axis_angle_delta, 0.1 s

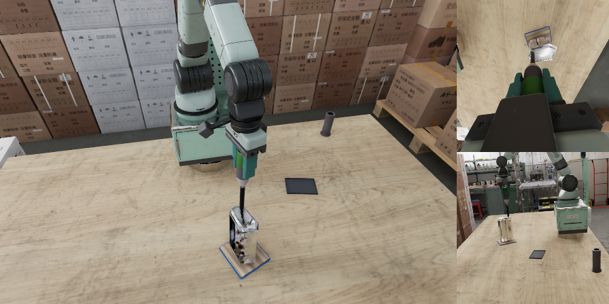R 433 50 336, 0 -1 -100, 95 31 0, 35. Camera 904 -67 800, -75 13 -65, 18 98 -1

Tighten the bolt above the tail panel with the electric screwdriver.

position: -0.1 0.0 -0.3; rotation: 0.45 -0.88 -0.15 0.2; gripper: 2.5
